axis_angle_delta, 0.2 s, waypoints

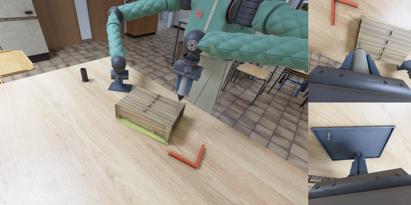R 659 -158 20, -19 -38 -91, 90 -45 0, 2. L 569 332 240, 2 0 -100, 47 -88 1, 37. Base. Camera 1028 725 621, -48 -61 -63, -83 55 9

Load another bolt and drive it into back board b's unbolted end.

right position: 0.0 0.1 0.0; rotation: -0.64 0.02 0.77 0.6; gripper: 0.0
left position: -0.2 0.1 0.0; rotation: 0.25 -0.42 -0.87 0.3; gripper: 2.7
base: 0.0 0.0 0.0
